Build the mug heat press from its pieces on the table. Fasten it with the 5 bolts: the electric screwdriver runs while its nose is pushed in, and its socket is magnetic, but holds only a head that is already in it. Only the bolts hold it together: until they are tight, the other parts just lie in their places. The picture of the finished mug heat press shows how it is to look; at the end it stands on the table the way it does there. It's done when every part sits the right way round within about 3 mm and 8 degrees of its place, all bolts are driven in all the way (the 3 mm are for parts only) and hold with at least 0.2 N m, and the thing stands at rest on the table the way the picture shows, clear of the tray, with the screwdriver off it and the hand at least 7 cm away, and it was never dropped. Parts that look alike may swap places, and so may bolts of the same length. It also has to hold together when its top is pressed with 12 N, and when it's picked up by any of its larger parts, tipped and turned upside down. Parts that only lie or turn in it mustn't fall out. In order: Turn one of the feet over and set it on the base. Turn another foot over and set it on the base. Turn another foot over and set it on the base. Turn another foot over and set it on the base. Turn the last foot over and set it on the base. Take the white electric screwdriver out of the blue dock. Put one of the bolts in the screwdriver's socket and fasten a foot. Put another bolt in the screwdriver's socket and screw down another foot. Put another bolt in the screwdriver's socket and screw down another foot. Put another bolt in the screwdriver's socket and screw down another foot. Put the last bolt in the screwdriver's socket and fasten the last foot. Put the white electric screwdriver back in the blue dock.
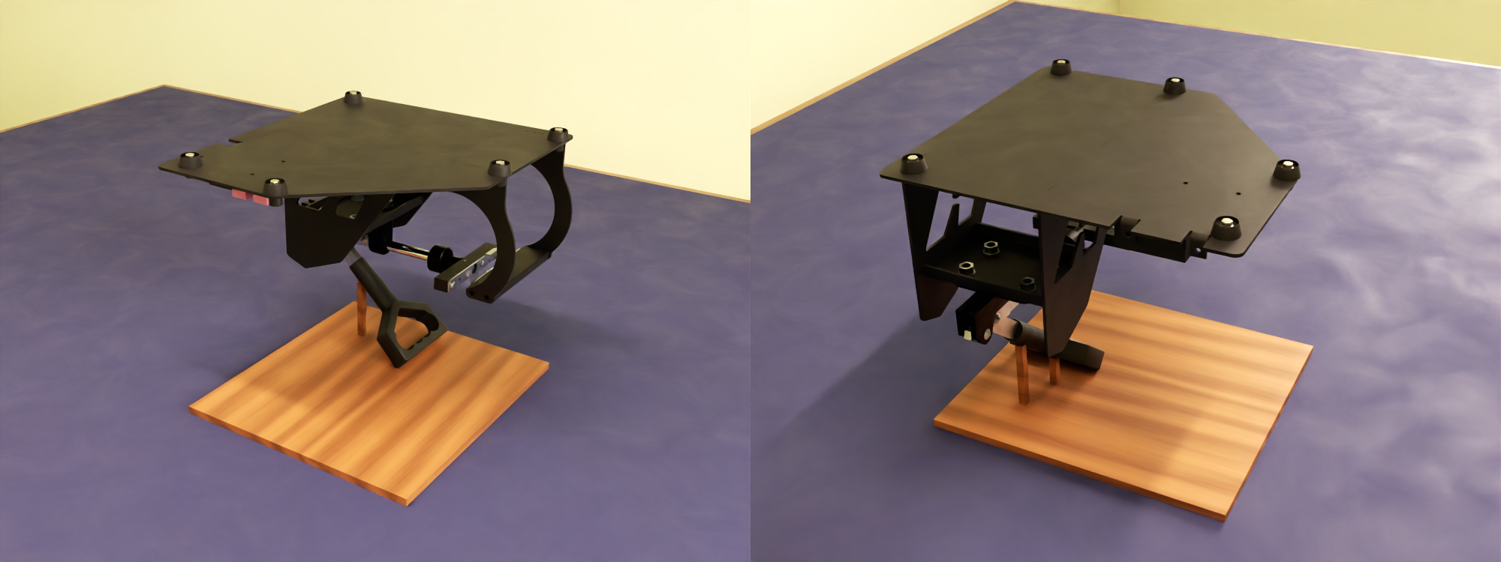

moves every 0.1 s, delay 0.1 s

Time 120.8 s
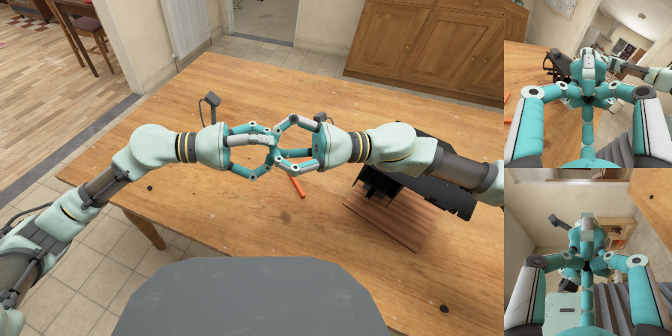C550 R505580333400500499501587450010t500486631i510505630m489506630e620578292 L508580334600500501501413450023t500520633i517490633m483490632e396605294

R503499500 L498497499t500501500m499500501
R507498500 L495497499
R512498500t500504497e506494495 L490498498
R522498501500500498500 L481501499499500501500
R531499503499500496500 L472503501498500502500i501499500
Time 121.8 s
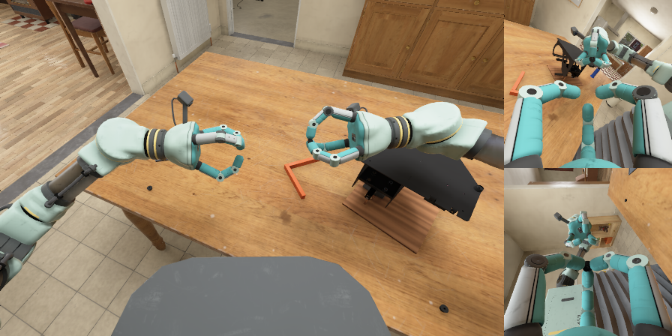C550 R526581339402518499516583446010t500486631i510506630m489506630e628567286 L490586337599513502513409460025t500521633i518489633m483490633e385600289

R561502535491503465500 L443531515477494528500
R561501537491505462500 L444532516475490530500
R560501538491506460500 L443531517474487532500i501500500m499500500
R559501538492508458500e479454528 L444531518475484534500
R558501538493508458500 L446532518476482535500
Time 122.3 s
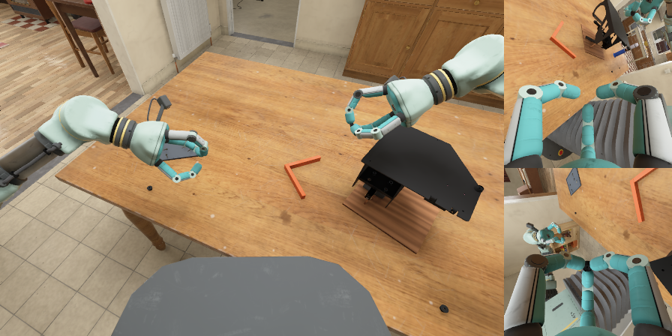C550 R551584354422563499549559435010t500486631i510506630m489506630e627550289 L467600344586551501551414495027t500522633i519489633m481489633e373583288

R558501536494509458500 L446533518478480536500
R559500534495509459500 L446533518480477536500
R560502532496509461500 L446533518482476535500
R560505531498508464500 L447533518485475534500
R556509530499507469500 L448533518488475533500
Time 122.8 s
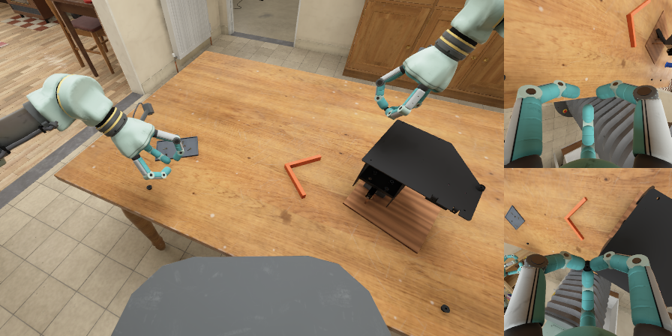C551 R577586369468595499562521424010t500486631i510506630m489506630e617533300 L444615351551586501580453537028t500522633i519489633m481489633e372569293

R550512528499506473500 L448534517491476531500
R540517523500504480500 L450537516494477529500
R529520517500503485500 L452540515496479526500
R517522510 L460541513498483521500
R508520504 L469541510499487516500
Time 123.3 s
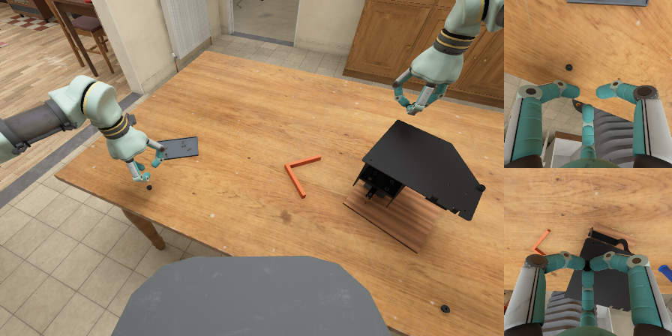C551 R599594372498600499558501419010t500486631i510506630m489506630e609532302 L424633354512599500574491566028t500522633i519489633m481489633e378567294

R503515501 L481535506500492510500
R501510499 L491527502
L498516499
R499501498
hold
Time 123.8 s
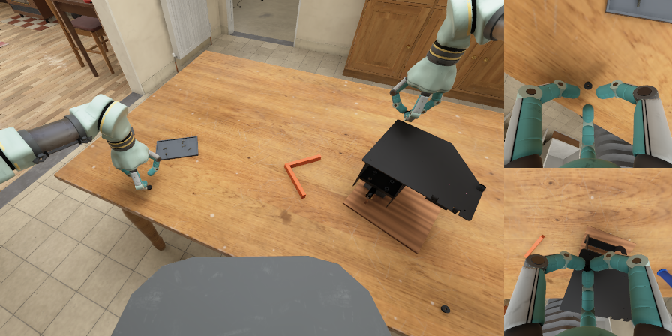C551 R600600373500600500558499419010t500486631i510506630m489506630e608535303 L418645356501600500568500573028t500522633i519489633m481489633e381572296

Rm504498497
L500499499
hold
hold
hold
hold
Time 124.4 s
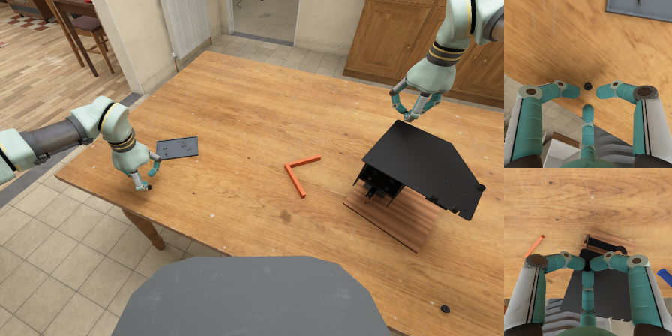C551 R600600373500600500558500419009t500486631i510506630m489506630e608535303 L418646356501600500568500573028t500522633i519489633m481489633e381572296

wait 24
R500499498
R501501498
R502504499
R502505499
R502506499
R502505499
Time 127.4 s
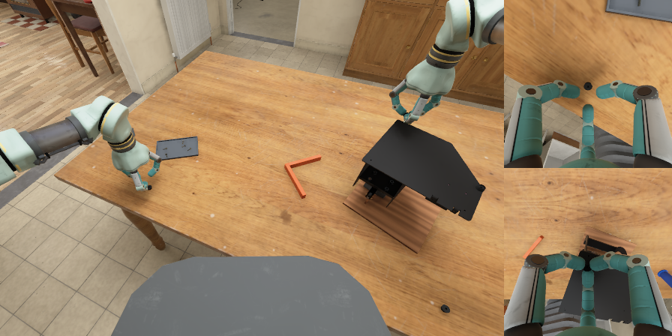C551 R601602374500600500558500419009t500486631i510506630m489506630e608536303 L418646356501600500568500573028t500522633i519489633m481489633e381572296

R503505498
R503505498i498498498
R502506498
R501506499
R500506499
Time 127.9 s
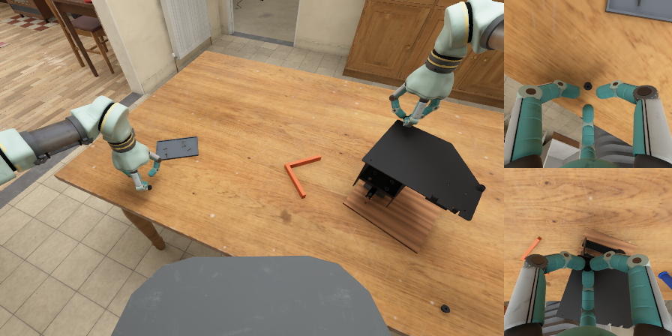C551 R602604373500600500558500419010t500486631i511506630m490506630e609537303 L418645356501600500568500573028t500522633i519489633m481489633e381572296

R500505499
hold
R500501499
R500501499
hold
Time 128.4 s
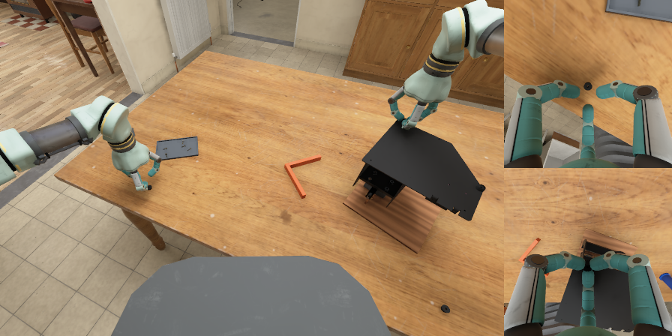C551 R602606374500600500558500419010t500486631i511506630m490506630e609539303 L418646356501600500568500573028t500522633i519489633m481489633e381572296

R500501498m504497498
hold
R500501498
Ri497498498
R500499498t500502499
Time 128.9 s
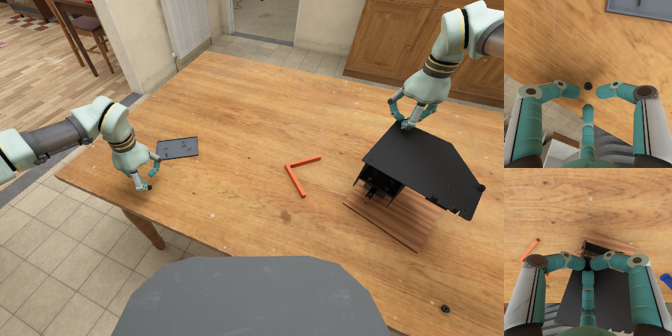C551 R602607374500600500558500419009t500487630i511506630m490506630e609539304 L418646356501600500568499573028t500522633i519489633m481489633e381572296

Rm504497497
hold
Ri496499498
hold
hold
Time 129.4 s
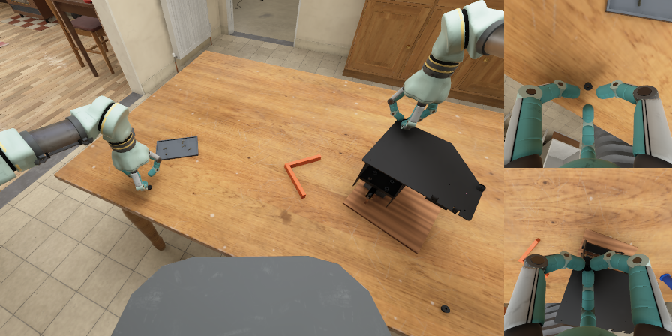C551 R602607374500600500558500419009t500486630i511506630m490506630e609539303 L418646356501600500568500573028t500522633i519489633m481489633e381572296

hold
hold
Rt500502500
Ri496498498
hold
R499499498
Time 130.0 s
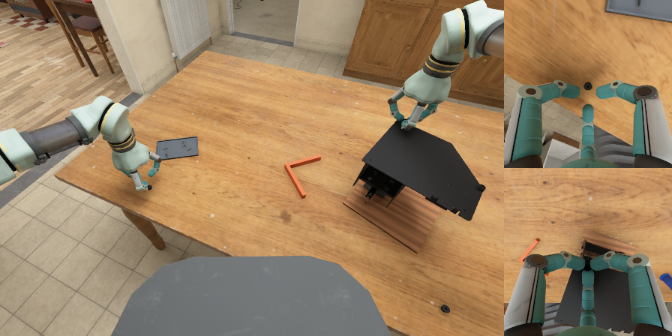C551 R602607374500600500558500419010t500486631i511506630m490506630e609539303 L418646356501600500568499573028t500522633i519489633m481489633e381572296

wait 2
R499499499i497499498m503498498
Rt500501500i499500500m501499500
Rt500499500i501500500m499500500
Rt500497500i502501500m498501500
R499498498t500499500i500500499m500500499
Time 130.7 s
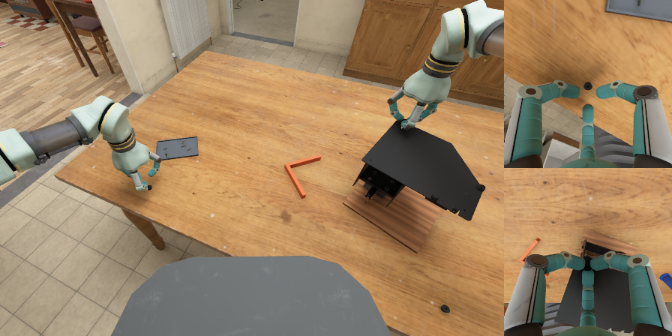C551 R602607374500600500558500419011t500486631i511507631m489506631e609539304 L418646356501600500568500573028t500522633i519489633m481489633e381572296

Rt500498500i501501499m499500499
R500497498t500496501i503501500m498501500
Rt500496500
Ri502501501m497502501
Rt500499500i502502501m497502501
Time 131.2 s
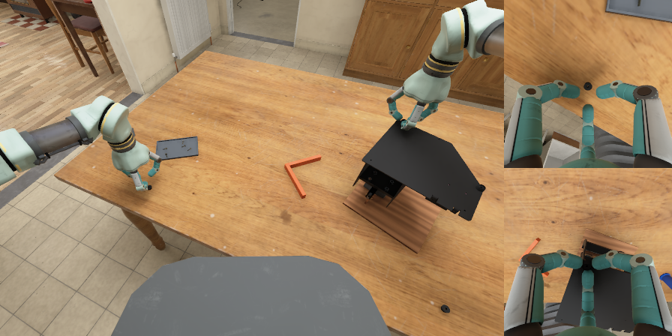C551 R602606374500600500558500419017t500482631i514508630m487507630e609539303 L418646356501600500568500573028t500522633i519489633m481489633e381572296

Rt500500502i502502502m497502502
Rt500499502
hold
hold
hold
hold
hold
hold
hold
hold
hold
hold
hold
hold
Rt500499500
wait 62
R500498498
R500496498
R500492497
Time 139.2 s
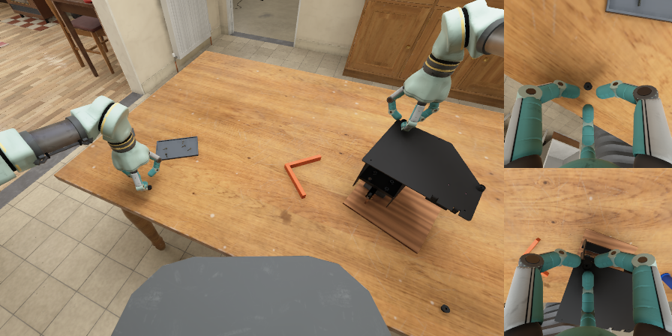C551 R602606374500600500558500419023t500480632i517510632m483510632e609539303 L418646356501600500568500573028t500522633i519489633m481489633e381572296

R499487497
R494482493
R487478489500499500500
R477475481500497500500
R468473473500494500500
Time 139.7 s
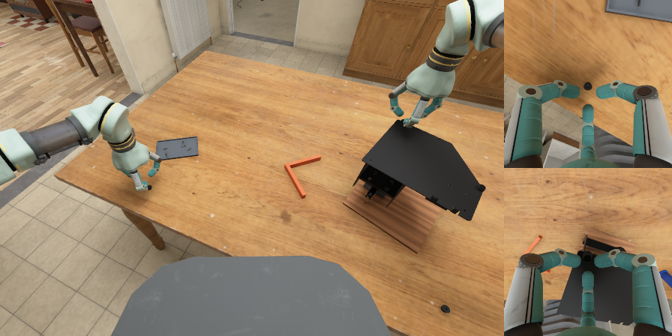C551 R600602372500600500559500419023t500480632i517510632m483510632e610536302 L418646356501600500568500573028t500522633i519489633m481489633e381572296

R459472466500492500500
R452473461500490500500
R448476458500489500500
R446480457499488500500
R446482457499487500500
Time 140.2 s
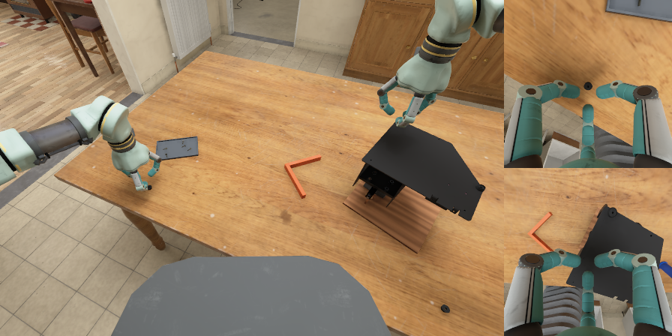C551 R584591360501600501567500426023t500480632i517510632m483510632e614528295 L418645356501600500568500573028t500522633i519489633m481489633e381572296

R446483457499487500500
R447483456500487500500
R448482455500488501500
R451483457500490501500
R453484461499492501500
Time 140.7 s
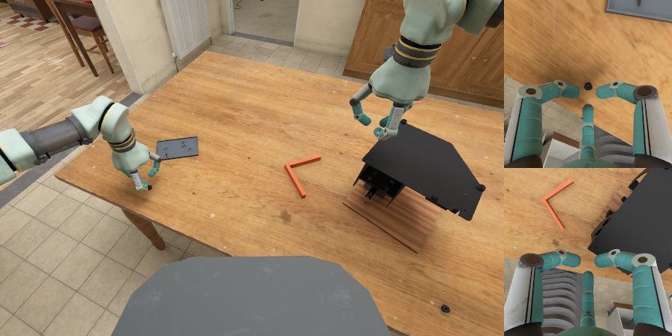C551 R562585343501600501579500439023t500480632i517510632m483510632e613523294 L418646356501600500568500573028t500522633i519489633m481489633e381572296

R462488470499494500500
R472492479499496500500
R484495488
hold
R498498497
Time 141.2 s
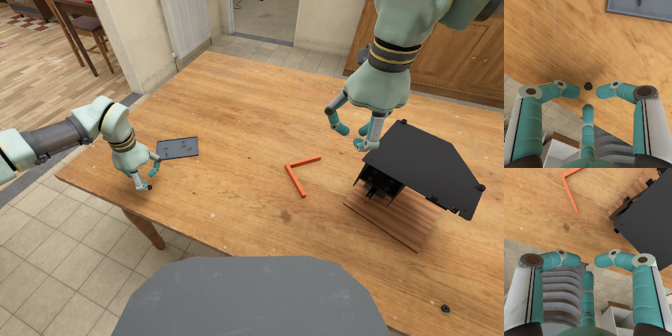C550 R545578338501600500585499447023t500480632i517510632m483510632e607517304 L416643361501600500568499573028t500522633i519489633m481489633e380570301

hold
hold
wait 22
L500499499
L500501499
L500503498
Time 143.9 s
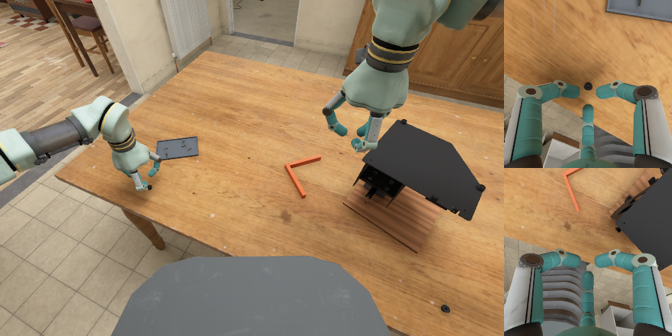C551 R545578337501600500585500447023t500480632i517510632m483510632e607516304 L415643361501600500568499573028t500522633i519489633m481489633e379570301

L501504498
L500504498
L501504498
L500505498
L501505498
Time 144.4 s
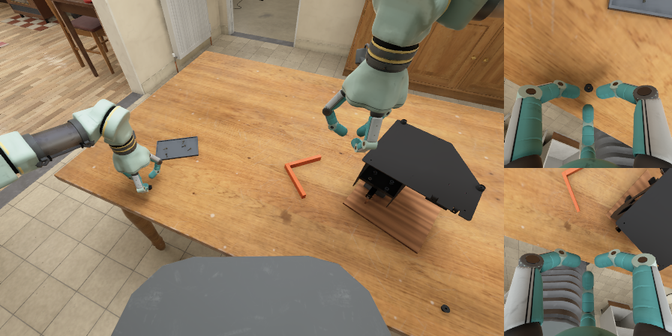C551 R545578337501600500585500447023t500480632i517510632m483510632e607516304 L415646360501600500568500574028t500522633i519489633m481489633e380571301

L500505498
L500505498
L500506498
L500505498
L501505498
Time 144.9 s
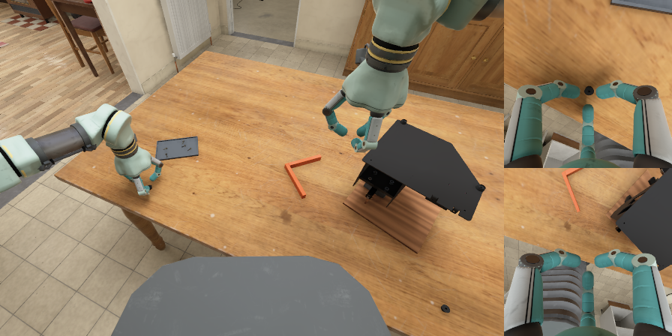C550 R545578337501600500585500447023t500480632i517510632m483510632e606516304 L415648360501600500568500573028t500522633i519489633m481489633e380573301

L501504498
L501505498
L500504498
L500505498
L500505498
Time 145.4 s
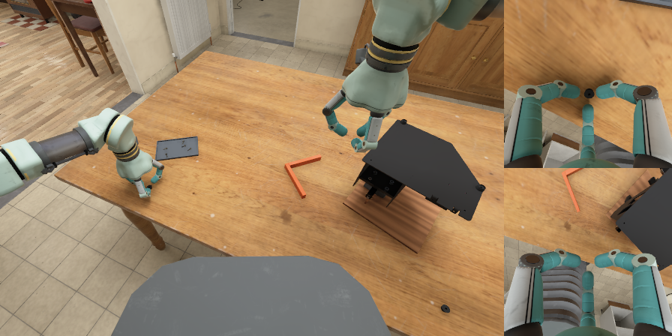C550 R545578337501600500585500447023t500480632i517510632m483510632e606516304 L415651360501600500568499573028t500522633i519489633m481489633e380574301

L501504499
L501503499
L501502500
hold
L500501500
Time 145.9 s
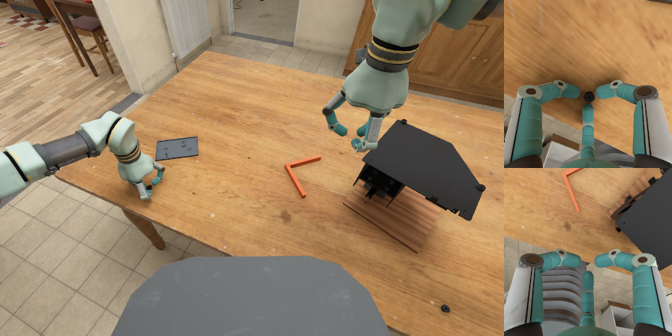C551 R545578337501600500585500447023t500480632i517510632m483510632e606516304 L416653360501600500568500574028t500522633i519489633m481489633e381575301

L500500499
L500500499
L500500499
L500501499
L501502499i500499500
L500498499
hold
L500498499
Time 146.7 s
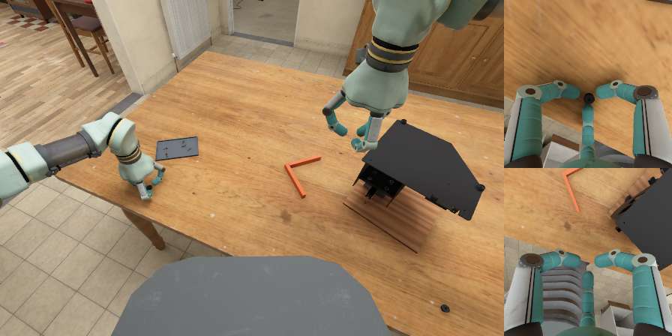C550 R545578337501600500585500447023t500480632i517510632m483510632e606517304 L416654360501600500568499573028t500522632i519489632m481489632e381576301

hold
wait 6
L501498499t500499500i499501500m501501500
L500496499t500497499i496502498m504502498
L500495499
Li497502498m504502498
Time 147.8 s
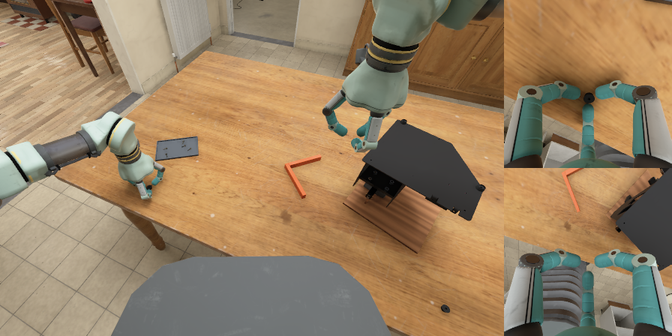C551 R545578337501600500585500447023t500480632i517510632m483510632e607516304 L416653360501600500568499574024t500520632i517490632m483490632e381575301

Lt500498499
Li499501500
Li499501500
Lt500499500i498501500m501501500
Lt500499500
Lt500499500m501501500
Lt500499500i499501500m501501500
Lt500498500m502501500
Li499501500
Li499501500
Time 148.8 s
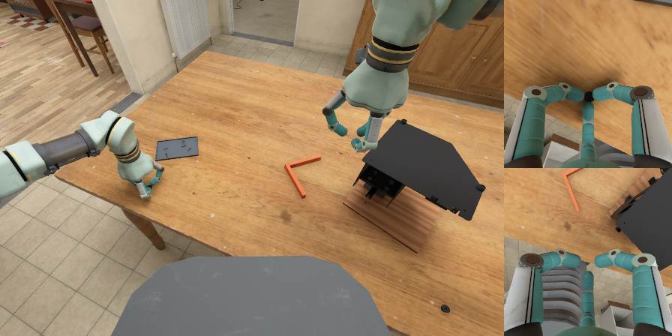C550 R545578337501600500585500447023t500480632i517510632m483510632e607516304 L415653360501600500568499574014t500516631i513493630m487493631e381575301

Lt500499500i498501500m501500500
Lt500499500
Lt500498500m501501500
Lm502501500
hold
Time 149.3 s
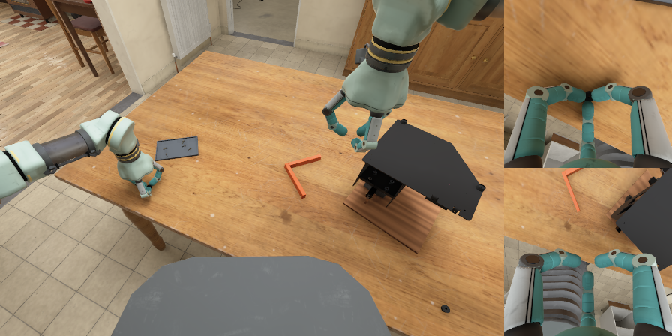C550 R545578337501600500585500447023t500480632i517510632m483510632e606516304 L415653360501600500568499573011t500514631i511494630m488493631e381575301

Li499501500
Lt500498500i498501500
Lm502502499
Li498501499
Lt500498499m503502498
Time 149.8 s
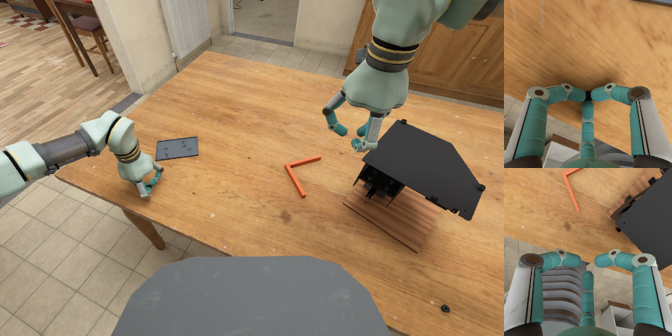C550 R545578337501600500585500447023t500480632i517510632m483510632e606516304 L415652360501600500568499573010t500514632i511494631m489493632e381575301

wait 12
L501499498t500497498i496503497m505503497
Lt500496498i494503496m506504496
L501497498
L501495498
L501491499
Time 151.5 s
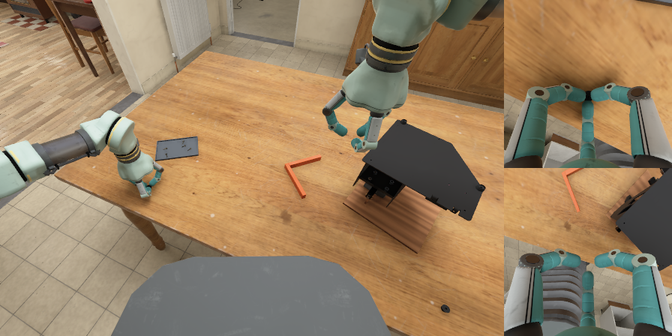C550 R545578337501600500585500447023t500480632i517510632m483510632e606516304 L416652360501600500568499574010t500514632i511494631m489493632e381575301

L501484500
L505477499500501499500t500495497
L511471496500502497500
L520466493501505494500m507504495
L530463488501509489500
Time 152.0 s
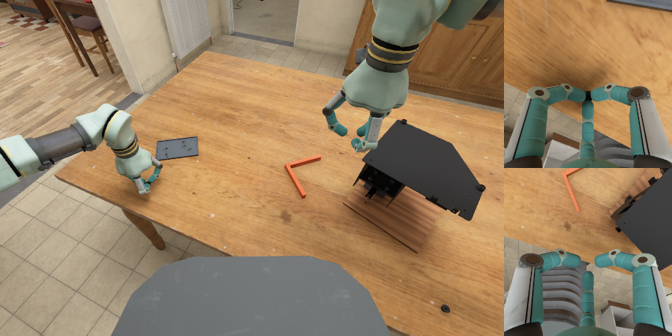C551 R545578337501600500585499447023t500480632i517510632m483510632e607516304 L417646360502600500568499573010t500513632i511494631m489493632e380572301

R500500497500500502500 L538462485502513484500
R500501495500500505500 L545463484502517480500
R497503493500500512500 L549463484504520477500
R491504492500499522500 L552463483506522474500
R487504494500499531500i501501500m499501500 L554462482509523471500
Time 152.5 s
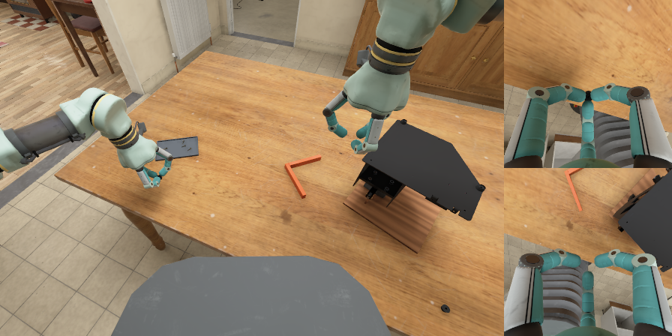C550 R544578336496600500585504447023t500480632i517510632m483510632e609519303 L433632355523597501578481559010t500513632i511494631m489493632e376569298

R485503495500499537500 L555463482511523470500
R485502496500499541500 L554465481513523469500
R485502497500499542500 L554467480515522469500
R485502498500499543500 L554468479517520468500
R486501498500500544500 L553468480519519468500
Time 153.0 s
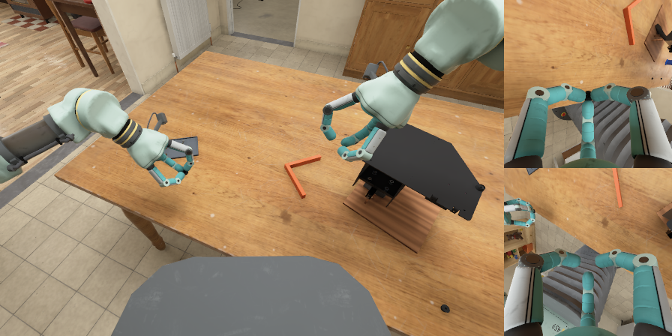C550 R536580334449586499574543449025t500479632i517510632m483510632e623537294 L456617348560580501577442526010t500513632i511494631m489493632e374574294

R486501498501500544500 L553468481521517468500
R486501498501500544500 L553467482522515469500
R484502499501500543500 L553467482523513469500
R482502499500501543500e499552490 L553465483523511470500
R478502500500501539500 L553464484523508471500
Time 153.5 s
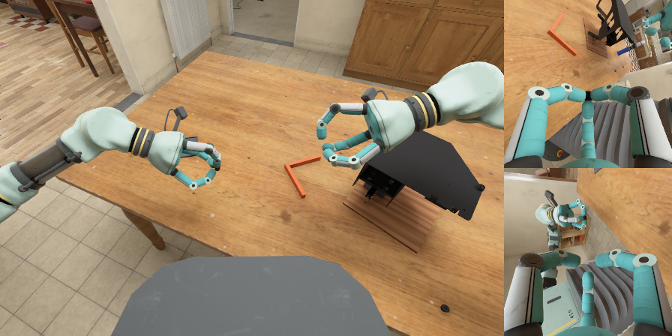C550 R529579334409541497537578450025t500479632i518511632m482510632e630558284 L479603340589546501546412489010t500513632i511494631m489493632e377587291

R471502500500501531500 L553462485522506472500
R468501500501501521500 L551462488520504475500
R471499499501501512500 L546462491518503479500m507503495
R478498498 L537465494514501484500
R486498498500500502500 L526471495510500489500
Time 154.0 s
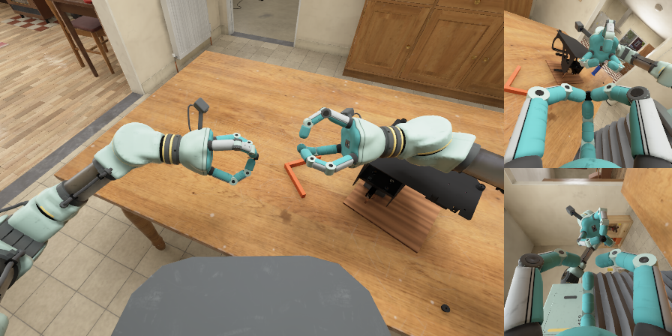C550 R518579334400502498503587450025t500479632i518511632m482510632e626575285 L500587335599510501510410458010t500513632i511494631m489493632e390602292

R492498499 L516480496506500493500
L508489497
L503495498501500498500
hold
hold
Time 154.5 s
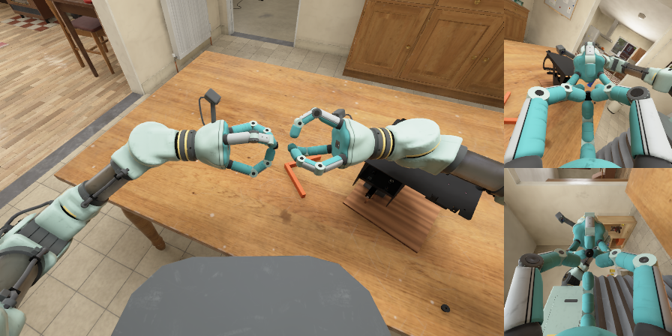C550 R514579334400500498501587450025t500479632i518511632m482510632e624576287 L508579334600500501500413450010t500513632i511494631m489493632e396605295

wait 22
R499499499
R497500499
R494500499
R490500500
R487499500
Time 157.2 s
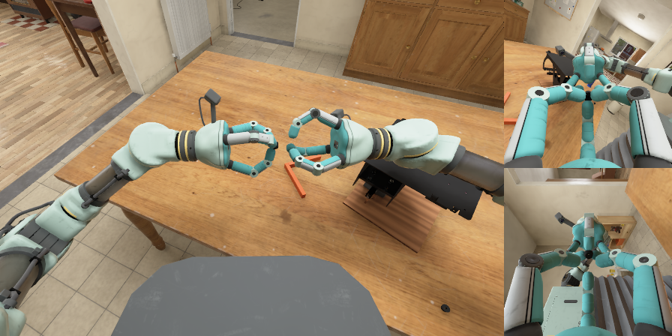C550 R513579334400500498501587450025t500479632i518511632m482510632e624576287 L508579334600500501500413450010t500513632i511494631m489493632e396605295

R485499500
R485499499
R487499499
R490499499
R492499499
